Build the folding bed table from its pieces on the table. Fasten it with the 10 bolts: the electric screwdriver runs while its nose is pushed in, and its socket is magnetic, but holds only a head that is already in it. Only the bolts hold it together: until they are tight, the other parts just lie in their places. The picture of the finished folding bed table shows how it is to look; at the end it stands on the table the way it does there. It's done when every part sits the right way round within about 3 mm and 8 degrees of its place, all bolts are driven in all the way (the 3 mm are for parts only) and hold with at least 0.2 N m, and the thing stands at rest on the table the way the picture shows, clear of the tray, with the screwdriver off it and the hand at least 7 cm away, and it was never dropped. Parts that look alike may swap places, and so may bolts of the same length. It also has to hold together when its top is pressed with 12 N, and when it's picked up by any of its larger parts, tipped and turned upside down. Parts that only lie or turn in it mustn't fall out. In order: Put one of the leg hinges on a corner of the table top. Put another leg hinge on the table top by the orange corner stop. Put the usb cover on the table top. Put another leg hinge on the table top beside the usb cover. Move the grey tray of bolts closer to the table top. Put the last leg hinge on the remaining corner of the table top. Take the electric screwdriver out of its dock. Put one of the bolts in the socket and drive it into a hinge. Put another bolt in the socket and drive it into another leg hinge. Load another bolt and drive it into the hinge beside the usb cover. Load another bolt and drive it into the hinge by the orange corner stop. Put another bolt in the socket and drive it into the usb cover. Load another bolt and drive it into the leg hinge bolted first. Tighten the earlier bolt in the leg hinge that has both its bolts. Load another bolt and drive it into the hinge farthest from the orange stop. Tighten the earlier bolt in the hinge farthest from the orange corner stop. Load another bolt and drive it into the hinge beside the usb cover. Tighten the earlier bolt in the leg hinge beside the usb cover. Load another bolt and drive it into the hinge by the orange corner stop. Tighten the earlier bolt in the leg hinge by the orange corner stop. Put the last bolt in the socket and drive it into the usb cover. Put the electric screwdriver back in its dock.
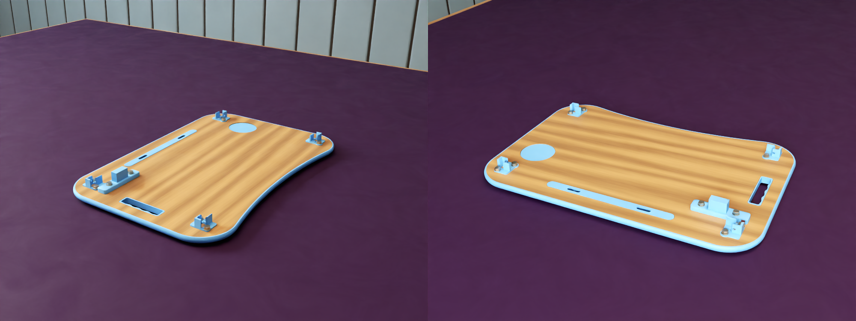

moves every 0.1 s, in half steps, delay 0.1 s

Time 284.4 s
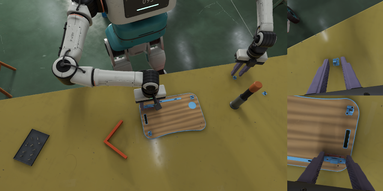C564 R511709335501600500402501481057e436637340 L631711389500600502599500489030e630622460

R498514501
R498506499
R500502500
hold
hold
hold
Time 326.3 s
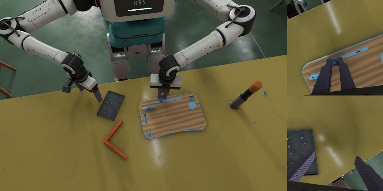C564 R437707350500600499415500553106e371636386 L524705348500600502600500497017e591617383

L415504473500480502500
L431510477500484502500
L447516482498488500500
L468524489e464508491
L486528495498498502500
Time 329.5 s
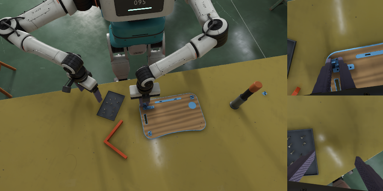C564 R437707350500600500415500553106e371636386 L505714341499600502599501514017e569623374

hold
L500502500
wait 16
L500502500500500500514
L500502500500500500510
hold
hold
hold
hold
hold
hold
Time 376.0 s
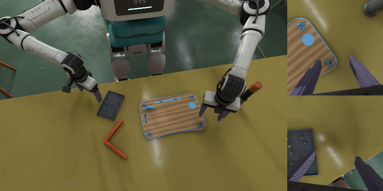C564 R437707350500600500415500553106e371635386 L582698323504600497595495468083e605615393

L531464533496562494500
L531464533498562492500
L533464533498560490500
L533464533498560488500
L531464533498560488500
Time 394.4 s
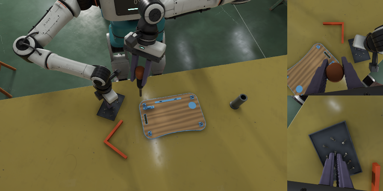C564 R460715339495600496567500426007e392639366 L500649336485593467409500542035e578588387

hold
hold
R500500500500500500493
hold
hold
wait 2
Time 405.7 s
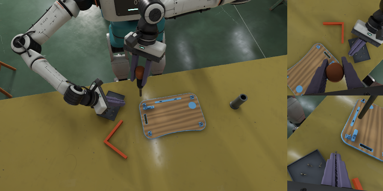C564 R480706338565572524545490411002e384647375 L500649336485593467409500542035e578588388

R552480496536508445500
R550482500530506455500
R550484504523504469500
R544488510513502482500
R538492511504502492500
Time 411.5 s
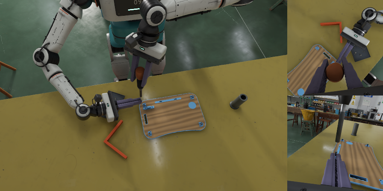C564 R501700340591523533534500406002e394665375 L500651336482593469415501552035e580591387

L494520504500534500500
L498516502500526500500
L498510502500514500500e504506498
L500506502
L500504502500502500500
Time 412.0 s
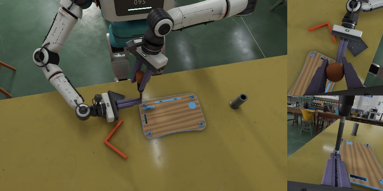C564 R501700340591523533534500406002e394665375 L499656336474593475432500573035e583597385

L500504500
L500502500500498500500
L500500500500496500500
L502500500500486500500
L504500498500474500500
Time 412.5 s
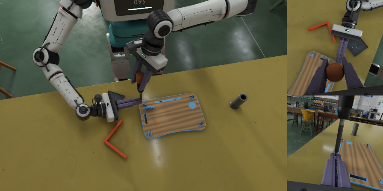C564 R501700340591523533534500406002e394665375 L498657336474593475431500573035e583597385

L504500498500466500500
L504500498500464500500
L504500498500464500500
R500498500502500498500 L506500498500462500500
L504500498500462500500
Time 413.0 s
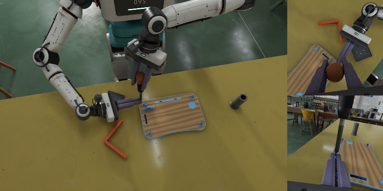C564 R501700340591523533534500406002e394665375 L500657336482593468413500549035e580593386

L504500498502464500500e476478503
L504498500502464500500
L506498500500462500500
L506500498500462500500
L506500498500462500500
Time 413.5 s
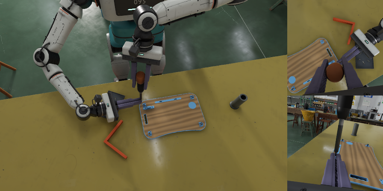C564 R501700340591522534534500406002e395665375 L501657335495593464401500515035e574588386

L506500500500464500500
L506498500500464500500
L506500502500464500500
R500498500 L504500502498462500500
L504500502498462500500
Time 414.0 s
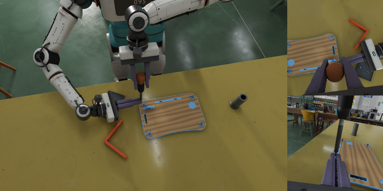C564 R501700340591523534534500406002e395665375 L503657335507593465402500480035e567585386

L504500502500464500500
L502500502500484500500
L498500500500512500500
L498500500500530500500e522500503
L498502498500534500500
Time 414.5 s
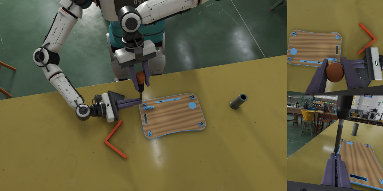C564 R501700340591523534534501406002e395665375 L504657336514593467408500462035e563584386

L496502498500532500500
L494502498500532500500
L496502500500522500500
hold
L500500500500502500500
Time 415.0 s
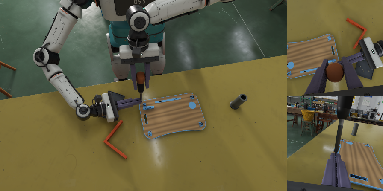C564 R501700340591523533534501406001e395665375 L503657335504593464401500489035e569586386

L500500500
hold
hold
hold
hold
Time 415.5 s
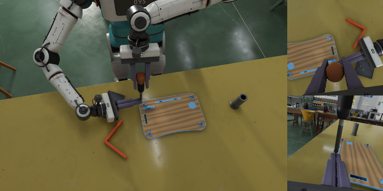C564 R501700340591523534534501406001e395665375 L503657335503593464400500490035e569586386

hold
hold
hold
hold
hold
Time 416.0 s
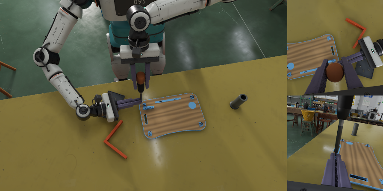C564 R501700340591523534534501406002e395665375 L503657335503593464400500490035e569586386

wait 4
L502498500500490500500
L504496500500472500500
L504494502500460500500
L504494502500458498500
L504496502500466500500
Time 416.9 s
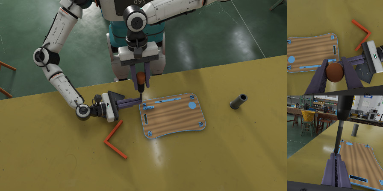C564 R501699340592522534534500406002e395665375 L504657336510593466404500472035e565585386

hold
L500498500
L498498500500502500500
L498500500500512500500
L496500500498524500500e518498505
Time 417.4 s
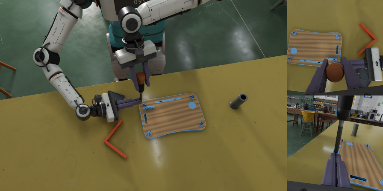C564 R501700340592522534534500406001e395665375 L504657336515593468409500459035e562584386

L496498500500532500500
L494496500500536500500
L494498498500538500500
L496498500500538500500
L496498500500536500500
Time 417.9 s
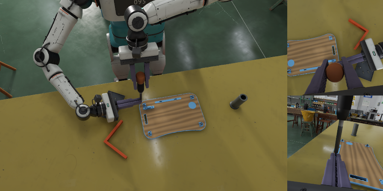C564 R501700340592522533534501406002e395665375 L503658335505593464401500487035e568586386

L494498500500536500500
L494498500500538500500
L494498502500538500500
L494498502500538500500e522510501
L494500502500536500500
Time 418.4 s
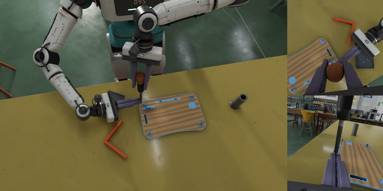C564 R501700340592522534534501406001e395665375 L501657335492593465403500523035e575590386

L496500502500536500500
L496498502500538500500
L496498504500538500500
L496498504498536500500
L496498504498536500500
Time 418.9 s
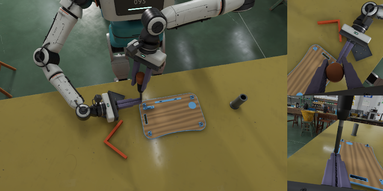C564 R501700340592522534534501406001e395665375 L499658336480593470417500555035e581594385

L496500504500538500500
hold
L500500500500494500500
L502498498498474500500e492480506
L504498498498468500500
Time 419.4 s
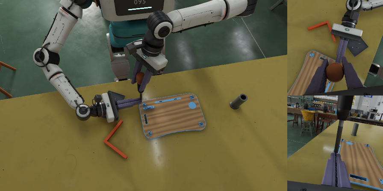C564 R501700340591523534534501406001e395665375 L499658336474593475430500571035e583598385

L504500498500468500500
L504500496500468500500
L504500498500474500500
hold
hold
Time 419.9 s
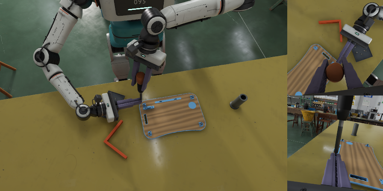C564 R501700340591523534534501406001e395665375 L500658336483593469412500548035e580593386

L500500500
hold
hold
hold
hold
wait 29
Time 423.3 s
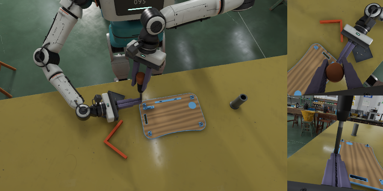C564 R501700340592522534534501406001e395665375 L500658336483593468412500548035e580593386

hold
hold
hold
hold
hold
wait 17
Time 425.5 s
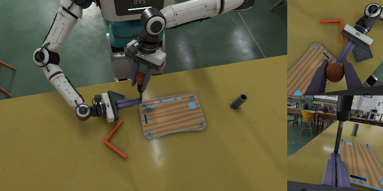C564 R501700340592522534534501406001e395665375 L500658336483593468412500548035e580593386

hold
hold
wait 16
R500502500500500500514
R500502500500500500508
hold
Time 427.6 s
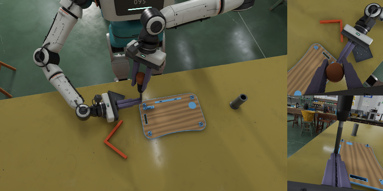C564 R501700340592522534534500406001e395665375 L500658336483593468412500548035e580593386

hold
hold
hold
hold
L500494500
R500500500 L500490500
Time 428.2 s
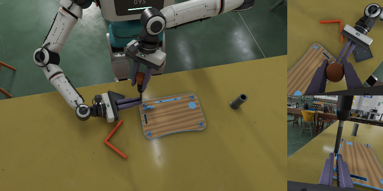C564 R501700340592522534534501406008e395665375 L500658336483593468412500548035e580593386

R508502498498500502500 L502484500500498500500
R518506497498500504500 L508478498
R534508491498500506500 L524478493500494500500
R553508484498500510500 L545484488500490500500
R569508479495500514500 L567494481502486500500e537498517
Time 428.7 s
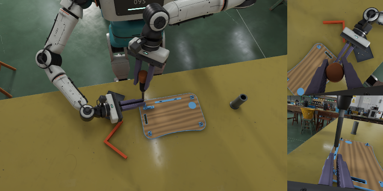C564 R506702338591526533534500406008e398665373 L503654334484593468410500545035e581592387

R579508477493500516500 L585502475502482500500
R581508477493500516500 L593504474500480500500
R581508477493500516500 L597506474500478498500
R579506477493502516500 L599508474500478498500
R579504477493502516500 L599508472500478498500e543510528
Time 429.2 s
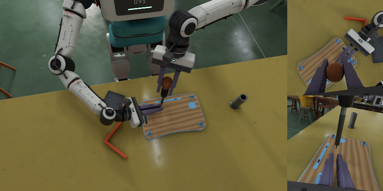C564 R528703332586540533535500406008e416663363 L528655328490593466404500528035e594594392

R581506477493502516500 L599508472500480500500
R581506475493502516500 L599506472500480500500
R575510477493502516500 L599506472500478500500
R569512479495500514500 L597506472500478498500
R555514482496500510500 L593508474498480498500e523508519
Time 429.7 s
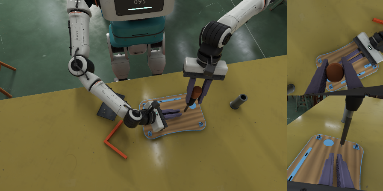C564 R549706326579554530535501406008e440656357 L555657320497594465400500508035e605598399

R539520487496502508500 L591510474498480500500
R520524493 L577514477498482500500
R508522496 L559524484498488500500
R500518498 L536530489498492500500
R500514500 L516532497
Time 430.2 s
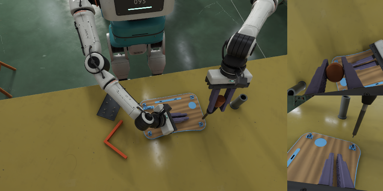C564 R557711324577558528534500406008e457654359 L576663314502593463400500493035e610602403

R500508500 L502526500
R500506500 L498518500
R498506500500500502500
L500502500
hold
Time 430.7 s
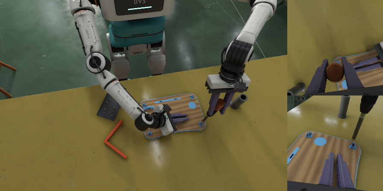C564 R557712323577557528534500406008e458655360 L577668313503593463400500492035e611605403

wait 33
L500500500
L500508502
L500514502
L502516502
L502512500
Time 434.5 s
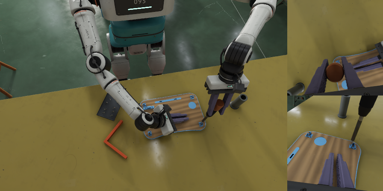C564 R557712323577558528534500406008e458655360 L577670314503593463400500492035e612606403

L500508500
L500504500
L500504500
hold
hold
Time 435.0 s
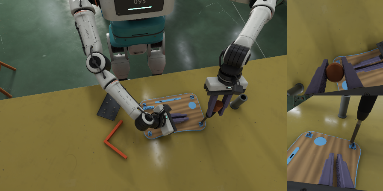C564 R557712323577558528534500406008e458655360 L577672314503593463400500492035e612607403

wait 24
L500500500
L500502500
L500504500
L500504500
L500504500
L500504500
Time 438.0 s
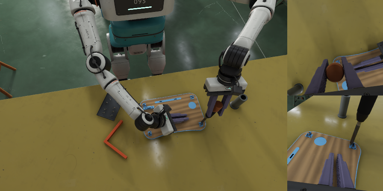C564 R557712323577558528534500406008e458655360 L577674314503593463400500492035e612607403

hold
L500500500
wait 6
L500502500
hold
L500502500
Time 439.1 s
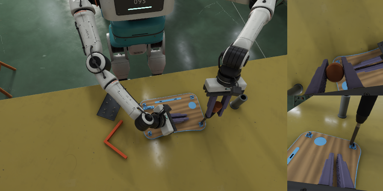C564 R557712323577558528534500406008e458655360 L577674314503593463400500492035e612608403

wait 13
L500504500
L500506500
L500510500e498496498
L500512500
L500510500
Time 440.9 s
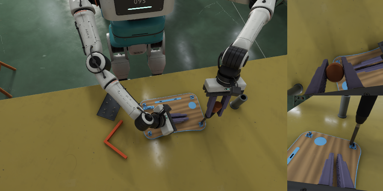C564 R557712323577558528534500406008e458654360 L577675314503593463400500492035e612607403

hold
L500510498
hold
L500510500
L500510500500500500500
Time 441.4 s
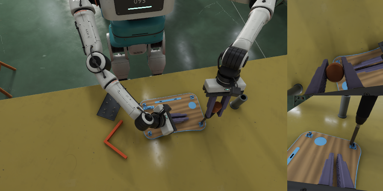C564 R557712324577558528534500406008e458654360 L577675314503593463400500492035e612607402

hold
hold
hold
L500510500
hold
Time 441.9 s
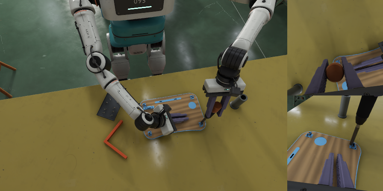C564 R557712324577558528534500406008e458654360 L577675314503593463400500492035e612607402

hold
hold
L502510500
hold
hold
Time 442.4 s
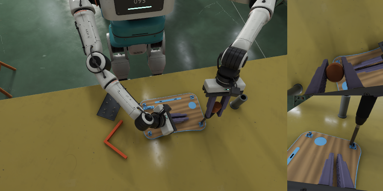C564 R557712324577558528534500406008e458654360 L577675314503593463400500492035e612607402

L500510500
hold
hold
hold
L500510500
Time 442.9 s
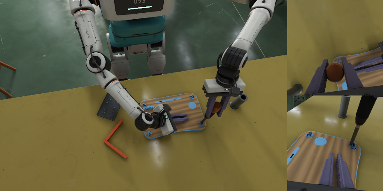C564 R557712324577558528534500406008e458654360 L577676314503593463400500492035e612607402

L500508500
L500502500
L500498500
hold
hold
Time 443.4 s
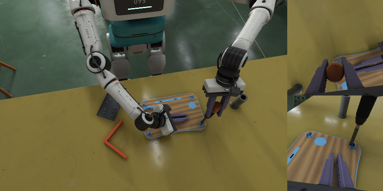C564 R557712324577558528534500406008e458654360 L577675314503593463400500492035e612607402

hold
hold
hold
hold
hold
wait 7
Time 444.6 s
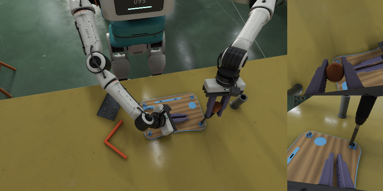C564 R557712324577558528534500406008e458654360 L577675314503593463400500492035e612607403

hold
hold
hold
hold
hold
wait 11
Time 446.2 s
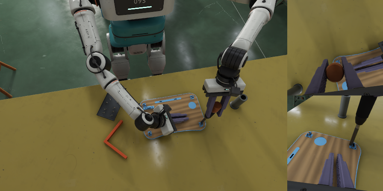C564 R557712324577558528534500406008e458654360 L577675314503593463400500492035e612607403

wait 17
L500500500
L500498500
L500492500
L500486500
L500476498
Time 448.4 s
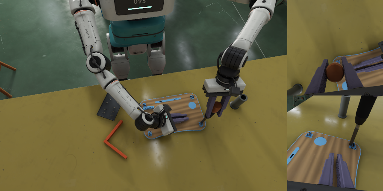C564 R557712323577557528534500406008e458654360 L577675314503593463400500492035e612607403

L500470500
L496464502
L492460502500502500500
R500498500 L482460507500504500500
R498488500 L467464513500508500500
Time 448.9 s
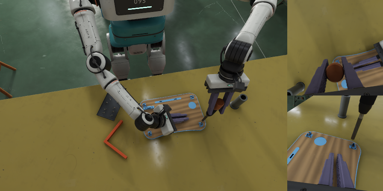C564 R557712323577558528534500406008e458654360 L576667314503593463400500492035e611604403

R494474502496498502500 L451470518502512500500
R484466503492494502500 L439476522502514500500
R464468507482488503500 L435482525500514500500
R441476514472482507500 L433484527500516500500e484482495
R419490523464474511500e405464478 L433484527502516500500
